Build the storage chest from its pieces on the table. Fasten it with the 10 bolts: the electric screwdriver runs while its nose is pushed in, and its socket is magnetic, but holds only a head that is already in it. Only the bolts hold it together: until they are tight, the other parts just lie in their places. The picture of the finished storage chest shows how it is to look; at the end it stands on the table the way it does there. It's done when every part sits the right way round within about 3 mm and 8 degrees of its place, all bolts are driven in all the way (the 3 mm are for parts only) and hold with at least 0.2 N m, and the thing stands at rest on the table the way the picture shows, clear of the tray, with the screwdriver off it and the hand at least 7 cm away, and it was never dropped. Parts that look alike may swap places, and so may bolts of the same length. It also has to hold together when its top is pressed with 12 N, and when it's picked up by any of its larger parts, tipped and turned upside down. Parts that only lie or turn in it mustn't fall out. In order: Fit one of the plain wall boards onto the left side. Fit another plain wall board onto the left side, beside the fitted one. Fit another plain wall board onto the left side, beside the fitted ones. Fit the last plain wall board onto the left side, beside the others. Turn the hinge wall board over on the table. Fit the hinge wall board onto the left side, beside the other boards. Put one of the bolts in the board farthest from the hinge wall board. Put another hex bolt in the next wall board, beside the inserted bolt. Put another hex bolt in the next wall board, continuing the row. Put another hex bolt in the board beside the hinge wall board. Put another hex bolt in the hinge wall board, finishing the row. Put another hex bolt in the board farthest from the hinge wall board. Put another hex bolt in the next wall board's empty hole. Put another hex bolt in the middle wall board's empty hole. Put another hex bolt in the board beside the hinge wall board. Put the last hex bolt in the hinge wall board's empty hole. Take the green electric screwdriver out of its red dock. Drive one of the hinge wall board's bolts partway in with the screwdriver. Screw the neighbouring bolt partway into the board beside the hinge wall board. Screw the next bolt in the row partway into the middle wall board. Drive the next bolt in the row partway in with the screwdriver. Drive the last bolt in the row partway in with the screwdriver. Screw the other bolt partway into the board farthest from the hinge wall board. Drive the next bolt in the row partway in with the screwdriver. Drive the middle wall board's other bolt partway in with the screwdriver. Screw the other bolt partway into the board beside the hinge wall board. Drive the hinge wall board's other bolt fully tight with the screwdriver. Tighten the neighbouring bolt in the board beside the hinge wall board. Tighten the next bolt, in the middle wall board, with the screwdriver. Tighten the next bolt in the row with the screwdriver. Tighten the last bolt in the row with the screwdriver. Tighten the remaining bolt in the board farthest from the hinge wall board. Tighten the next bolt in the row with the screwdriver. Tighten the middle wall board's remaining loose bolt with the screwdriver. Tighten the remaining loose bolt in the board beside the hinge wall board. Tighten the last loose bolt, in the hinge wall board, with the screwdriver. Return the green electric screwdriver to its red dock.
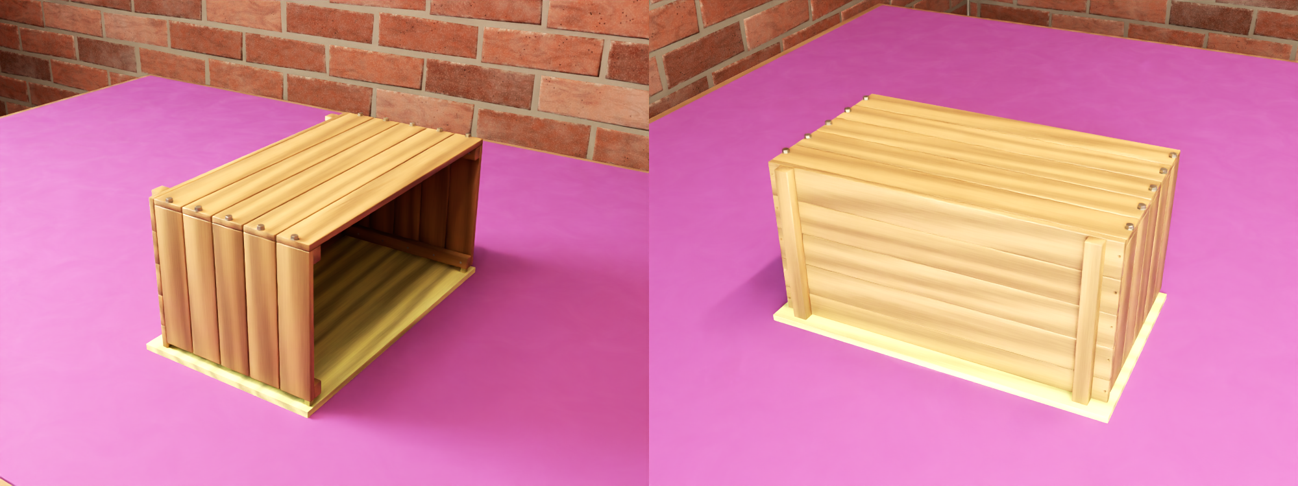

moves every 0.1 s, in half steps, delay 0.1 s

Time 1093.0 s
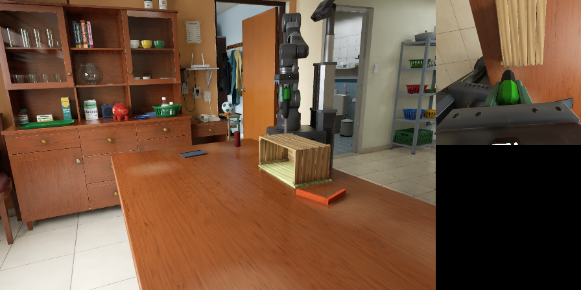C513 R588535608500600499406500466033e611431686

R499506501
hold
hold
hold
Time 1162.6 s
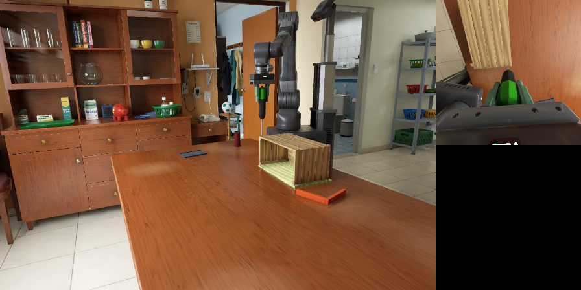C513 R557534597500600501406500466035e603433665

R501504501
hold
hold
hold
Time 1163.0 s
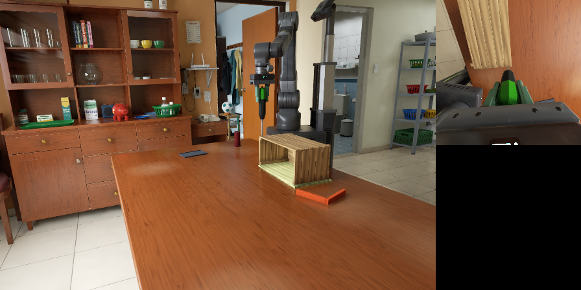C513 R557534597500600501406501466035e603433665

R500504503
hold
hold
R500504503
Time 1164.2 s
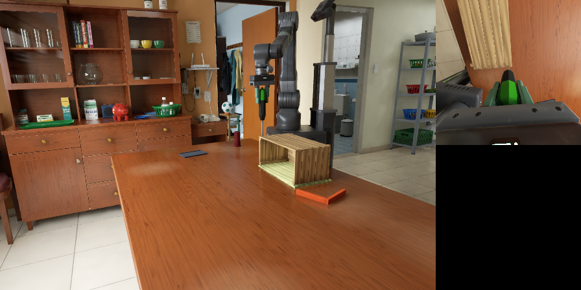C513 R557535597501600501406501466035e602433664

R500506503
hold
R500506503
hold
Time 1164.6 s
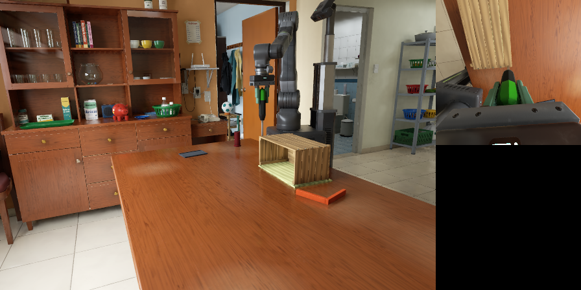C513 R557536597500600500406501466035e602433665

hold
R500506503
hold
hold
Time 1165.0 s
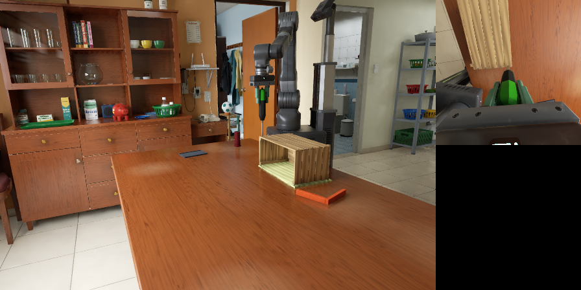C513 R557536597500600500406501466035e602433665

hold
hold
hold
hold
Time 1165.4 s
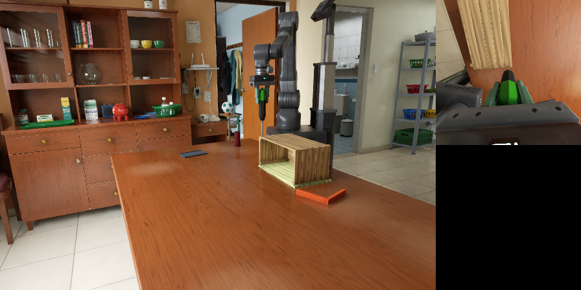C513 R557536597500600500406500465035e602433665

hold
hold
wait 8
R499500501
R500496500
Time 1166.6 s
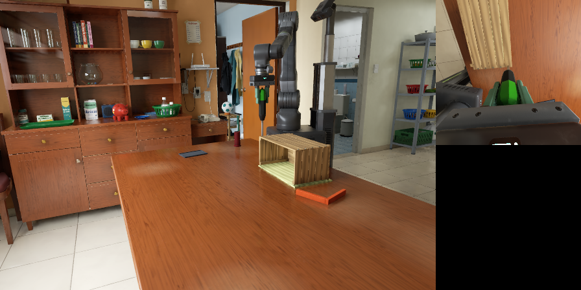C513 R557536597500600500406501466035e602433665

R501498501499496501500
R500498503497492500500
R500490503
R500484500
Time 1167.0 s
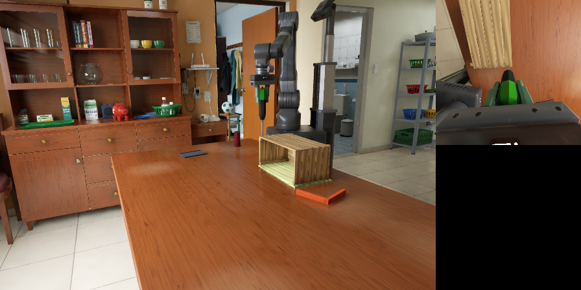C513 R557535597500600500407500463035e603433665

R501482501500504500500
R501490501500508500500
hold
R500496503
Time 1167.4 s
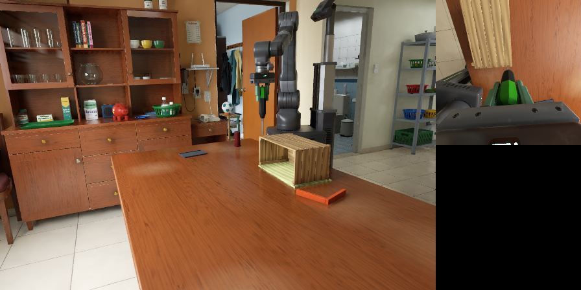C513 R557533597501600500406501466035e603433666

hold
R500496503
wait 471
R500492503
R499488504
R489482511500504500500
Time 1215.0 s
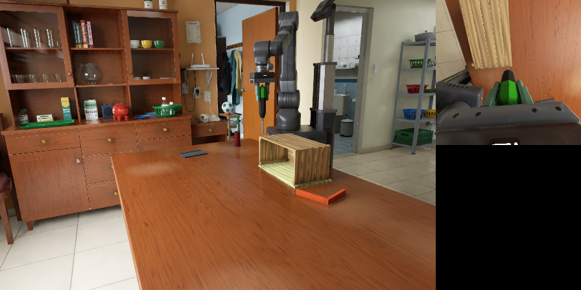C513 R557532597501600500406501466035e603433666

R477480523500508500500
R461484540499510501500
R445490555500514500500
R438496568500518500500
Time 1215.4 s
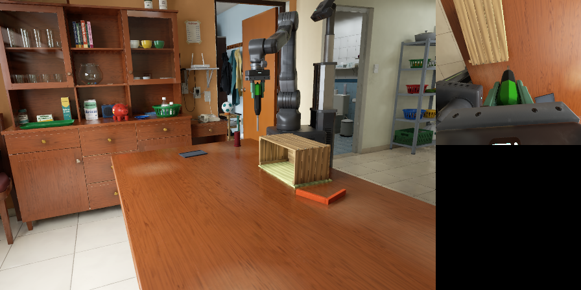C513 R549529605501600500404501473035e603432670

R435502577500520500500
R441504585500520500500
R447506588501520501500
R454506592501520501500
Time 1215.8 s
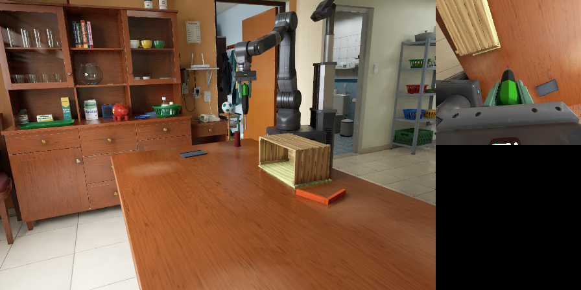C513 R536531623501600500401501488035e601432674

R455504593501520501500
R461504596501520501500
R466506599500522500500
R473506600500522500500
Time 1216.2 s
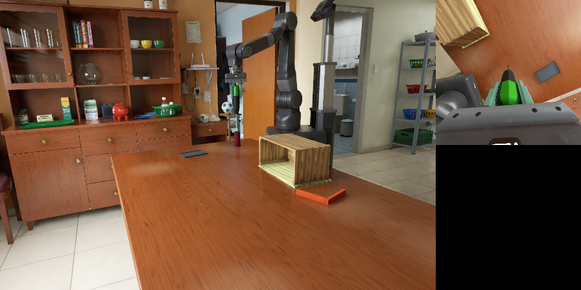C513 R526533646501600499400501507035e601432678

R478506602501522501500
R486506602501522501500
R493508603501522501500
R499506603501522501500
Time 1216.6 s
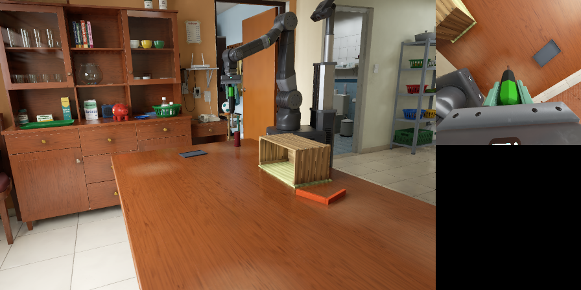C513 R523535669500600499403500523035e603431682

R505506603500522500500
R512508602501522499500
R519510600503522500500
R524508598501522501500
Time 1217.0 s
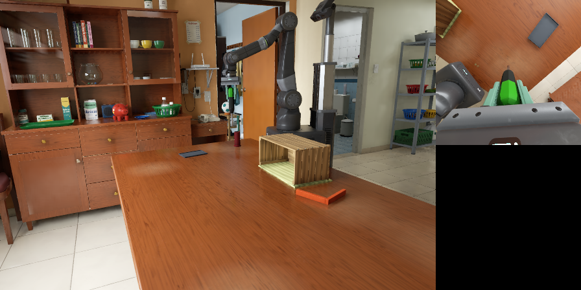C513 R525537688500600499407500537035e605431684

R530506597500522500500
R530512583501520499500
R528522562503518500500
R521536538503512500500
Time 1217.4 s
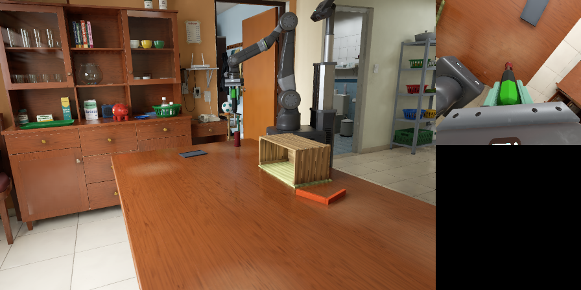C513 R531541707500600499414500551035e606431685

R513548521
R504558507500502500500
R501564501
R500566500
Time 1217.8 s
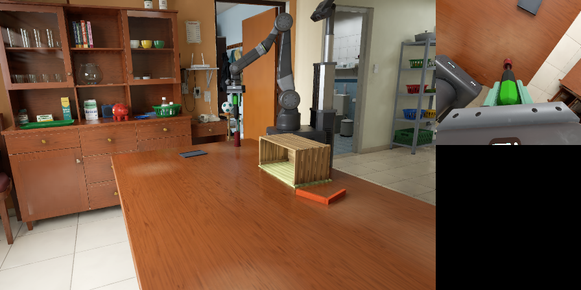C513 R533554709500600500416500554035e597432687

R500564500
R504558499
R504550499
R504536499
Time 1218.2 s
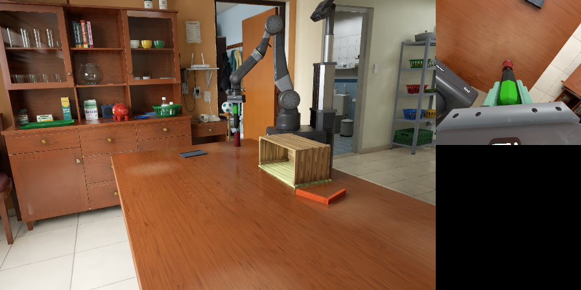C513 R533567709500600500416500553035e584435688

R503524500
R503514500
R501506499
R501500499
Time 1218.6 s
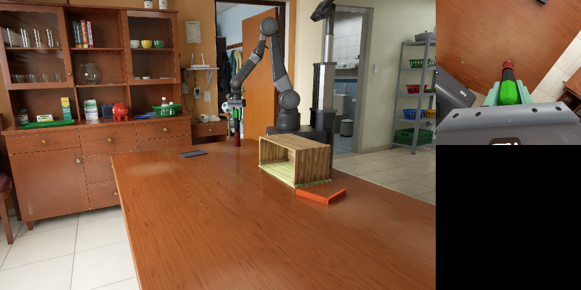C513 R533572709500600500415500553035e579436688

hold
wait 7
R500500500500500500525
hold
hold
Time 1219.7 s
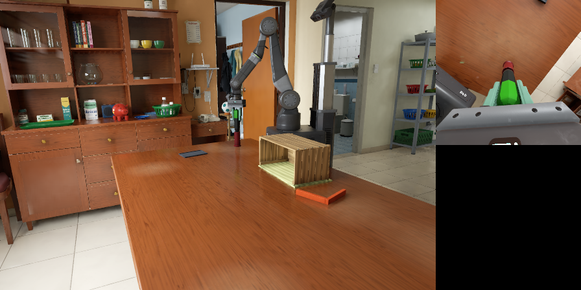C513 R533572709501600500415501553035e579436688

hold
hold
hold
R501498499
R501494499
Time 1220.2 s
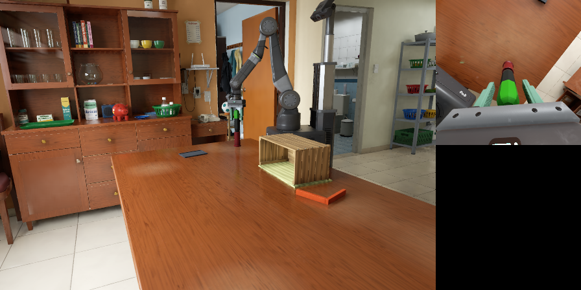C513 R533572709500600500415500553060e579436688

R501486499
R500468500
R500450500
R503432497
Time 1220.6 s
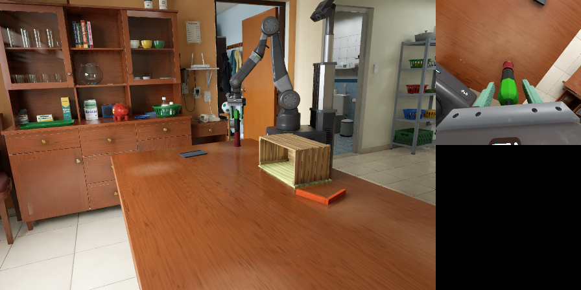C513 R533565709500600500415500553060e586434688

R506422497
R504420499
R503428500
R501450501
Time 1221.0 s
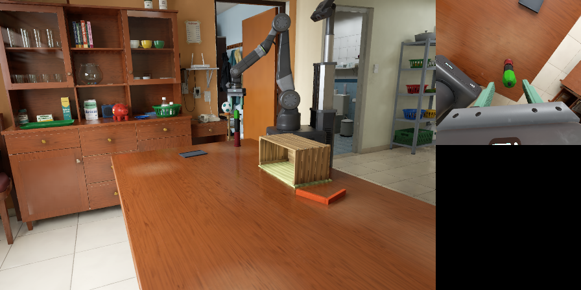C513 R534548709500600500415500553060e602431686

R500472500
R500488500
hold
R500500500
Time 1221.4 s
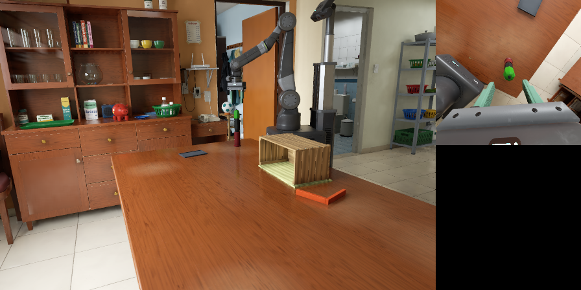C513 R534545709500600500415500553060e605431686

hold
hold
hold
hold
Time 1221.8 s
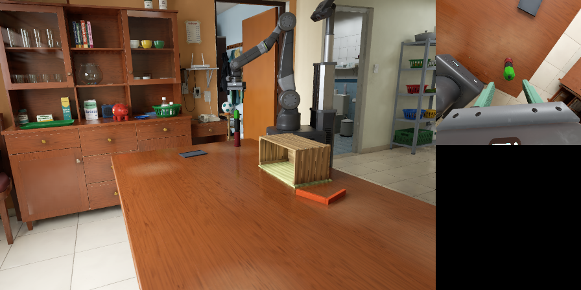C513 R534545709500600500415500553060e604431686

hold
hold
hold
hold
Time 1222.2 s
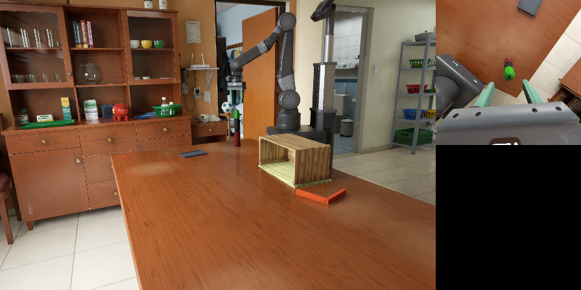C513 R534545709500600500415500553060e604431686

done
